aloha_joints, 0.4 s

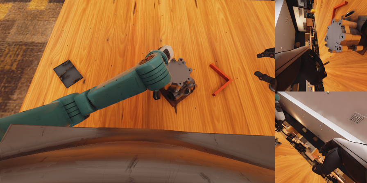R joints -34 35 38 121 121 -30 -73, 394 -396 231, 72 27 -64, 60 23 77, 48, tips 15 16 124, 21 78 125, 4 79 125. L joints 36 0 -63 111 -18 -90 -3, 452 -42 182, 55 38 -74, -62 79 -5, 0, tips 18 -37 106, 20 -54 108, 7 -44 66. Torso joints 323. Base. Head 3 66. Camera 122 3 594, 40 2 -92, 4 -100 0
[0.626, -0.004, -1.102, 1.944, -0.312, -1.579, -0.059, 0.00, 0.018, -0.037, 0.106, 0.020, -0.054, 0.108, 0.007, -0.044, 0.066, -0.591, 0.607, 0.655, 2.109, 2.112, -0.525, -1.266, 0.50, 0.015, 0.016, 0.124, 0.021, 0.078, 0.125, 0.004, 0.079, 0.125, 0.323, 0.000, 0.000, 0.000, 0.044, 1.159]

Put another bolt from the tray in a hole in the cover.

[0.788, -0.034, -1.305, 1.833, -0.233, -1.414, -0.051, 0.00, 0.019, -0.039, 0.105, 0.019, -0.051, 0.106, 0.007, -0.044, 0.066, -0.591, 0.606, 0.656, 2.108, 2.113, -0.527, -1.266, 0.50, 0.015, 0.015, 0.124, 0.021, 0.078, 0.125, 0.004, 0.079, 0.125, 0.323, 0.000, 0.000, 0.000, 0.044, 1.159]
